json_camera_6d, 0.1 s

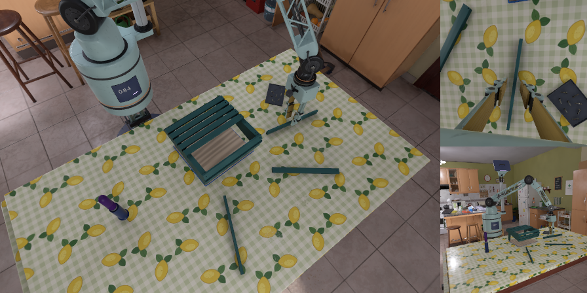R 357 -145 1221, 3 57 82, -44 -73 52, 40. Base. Camera 1050, 0 -50 -87
{"arm": {"position": [0.357, -0.145, 1.221], "rotation": [-0.898, 0.374, -0.229, -0.438, -0.735, 0.518], "gripper": 0.040}, "base": [0.000, 0.000, 0.000]}

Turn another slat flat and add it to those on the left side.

{"arm": {"position": [0.356, -0.137, 1.235], "rotation": [-0.898, 0.380, -0.221, -0.439, -0.777, 0.450], "gripper": 0.040}, "base": [0.000, 0.000, 0.000]}
